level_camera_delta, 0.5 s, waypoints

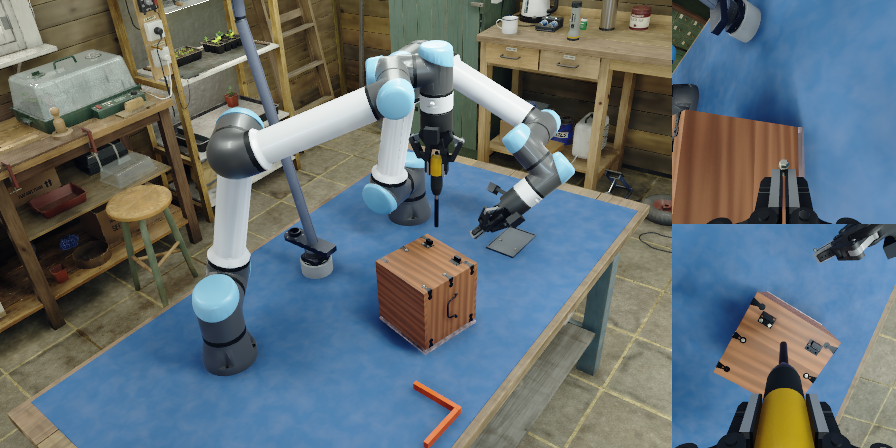R 175 724 1352, -1 100 0, 92 1 -39, 29. L 305 997 1457, -76 65 -1, 59 69 43, 2. Camera 1183, -5 54 84, 100 10 0

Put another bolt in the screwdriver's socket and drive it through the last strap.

R500499500500500500490 L447453437566462532498
